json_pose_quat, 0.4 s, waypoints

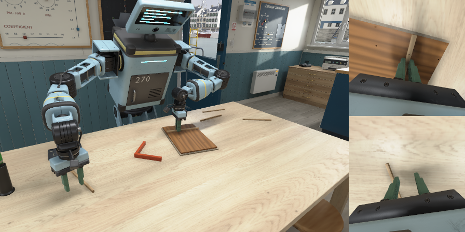R 560 -559 800, 0 0 -100, 23 -97 0, 40. L 358 43 793, 0 0 -100, -97 26 0, 10. Base. Camera 1265 -634 1321, -76 54 -37, 57 82 3
{"right": {"position": [0.560, -0.559, 0.800], "rotation": [0.001, 0.993, 0.115, -0.002], "gripper": 0.040}, "left": {"position": [0.358, 0.043, 0.793], "rotation": [0.000, 0.610, -0.793, 0.000], "gripper": 0.010}, "base": [0.000, 0.000, 0.000]}

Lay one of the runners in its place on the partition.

{"left": {"position": [0.359, 0.043, 0.788], "gripper": 0.000}}
